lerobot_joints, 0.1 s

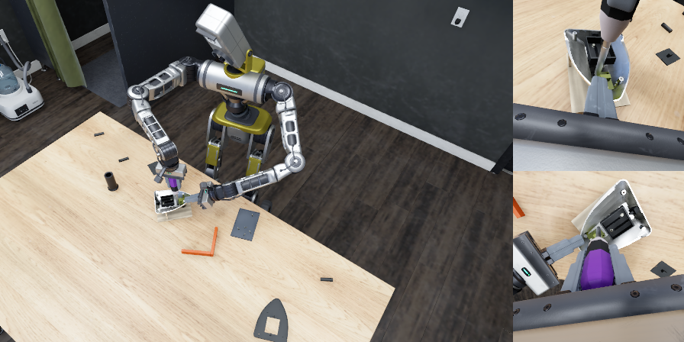R joints 95 19 -102 76 98 -81 46, 511 -77 938, -1 1 -100, 17 -98 -1, 32. L joints 52 30 -76 83 104 -29 126, 498 -30 843, 23 -85 -48, -96 -26 0, 0. Torso joints 412. Base. Camera 1345 524 2222, -62 -19 -76, -35 94 5
{"right_j1.pos": 95.3, "right_j2.pos": 19.2, "right_j3.pos": -102.3, "right_j4.pos": 76.0, "right_j5.pos": 97.9, "right_j6.pos": -81.3, "right_j7.pos": 45.6, "right_grip.pos": 29, "left_j1.pos": 51.7, "left_j2.pos": 30.4, "left_j3.pos": -76.0, "left_j4.pos": 83.3, "left_j5.pos": 104.0, "left_j6.pos": -28.5, "left_j7.pos": 126.3, "left_grip.pos": 0, "t1.pos": 411.9, "forward.pos": 0.0, "left.pos": 0.0, "turn_left.pos": 0.0}

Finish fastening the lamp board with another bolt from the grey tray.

{"right_j1.pos": 95.5, "right_j2.pos": 19.4, "right_j3.pos": -102.0, "right_j4.pos": 75.9, "right_j5.pos": 98.2, "right_j6.pos": -81.7, "right_j7.pos": 45.3, "right_grip.pos": 19, "left_j1.pos": 51.5, "left_j2.pos": 30.1, "left_j3.pos": -76.3, "left_j4.pos": 82.6, "left_j5.pos": 103.9, "left_j6.pos": -28.7, "left_j7.pos": 126.1, "left_grip.pos": 0, "t1.pos": 411.5, "forward.pos": 0.0, "left.pos": 0.0, "turn_left.pos": 0.0}
